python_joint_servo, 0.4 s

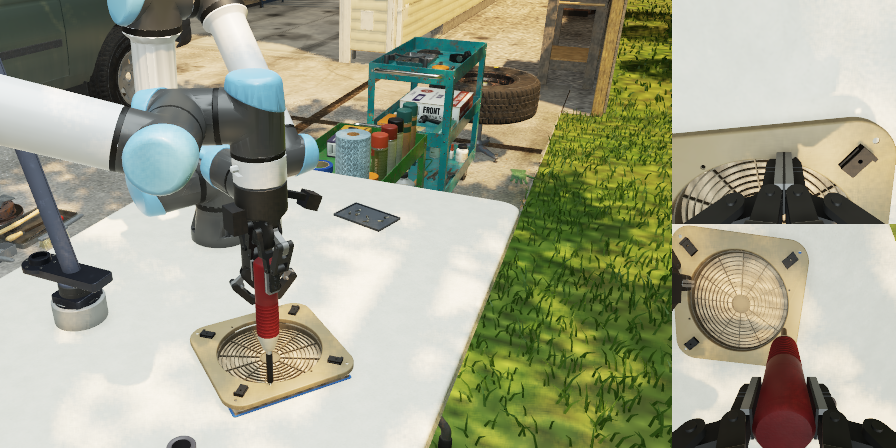R joints 28 5 101 106 89 -30, 451 -60 240, 0 1 -100, 85 -53 0, 35. L joints 29 6 132 138 90 -16, 353 105 53, 1 0 -100, 70 71 0, 0. Camera 871 -792 732, -35 83 -44, 92 39 1
right.servo_j([0.485, 0.084, 1.763, 1.851, 1.559, -0.527])
right.gripper.move(0.035)
left.servo_j([0.507, 0.110, 2.303, 2.416, 1.574, -0.274])
left.gripper.move(0.000)

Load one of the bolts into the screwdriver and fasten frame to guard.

right.servo_j([0.486, 0.086, 1.774, 1.863, 1.563, -0.526])
right.gripper.move(0.026)
left.servo_j([0.505, 0.125, 2.314, 2.438, 1.571, -0.277])
